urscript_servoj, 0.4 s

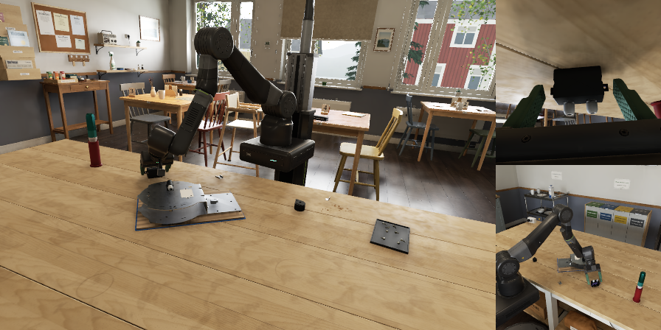R joints 11 66 83 -48 58 144, 525 -282 790, -33 -58 -75, 87 -49 -1, 83. Torso joints 463. Base. Camera 1258 608 1227, -80 -50 -34, -55 84 5
servoj([0.2006, 1.1450, 1.4496, -0.8333, 1.0115, 2.5124])
rq_move(63)
set_torso([0.463])
set_base([0.000, 0.000, 0.0000])

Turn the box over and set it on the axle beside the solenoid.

servoj([0.2010, 1.1458, 1.4456, -0.8306, 1.0143, 2.5074])
rq_move(146)
